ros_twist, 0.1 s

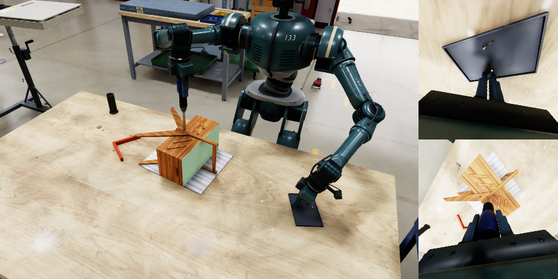R 495 -225 346, -1 0 -100, 56 83 0, 35. L 529 259 18, -4 -34 -94, 99 -11 0, 6. Base. Camera 1315 269 860, -72 -34 -61, -43 90 1

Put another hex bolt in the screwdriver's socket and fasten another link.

right_twist: {linear: {x: 0.000, y: 0.000, z: 0.000}, angular: {x: 0.00, y: 0.00, z: 0.00}}
right_gripper: {position: 0.001}
left_twist: {linear: {x: 0.004, y: 0.000, z: 0.001}, angular: {x: 0.00, y: 0.00, z: 0.00}}
left_gripper: {position: 0.000}
cmd_vel: {linear: {x: 0.000, y: 0.000}, angular: {z: 0.00}}
